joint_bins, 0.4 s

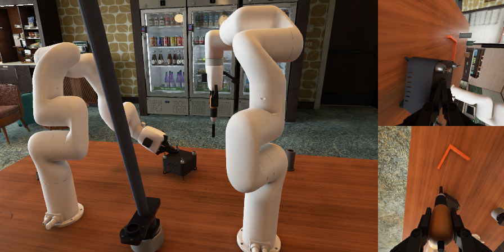R joints 52 3 -31 98 2 81 -84, 511 -140 323, -2 0 -100, -97 -26 2, 34. L joints -11 18 26 135 82 54 -57, 449 52 99, -4 -88 -46, -2 -46 89, 4. Camera -569 -264 582, 92 20 -33, 21 -98 -2

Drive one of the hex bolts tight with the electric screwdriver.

164 161 110 89 150 142 147 0 128 128 128 128 128 128 128 16
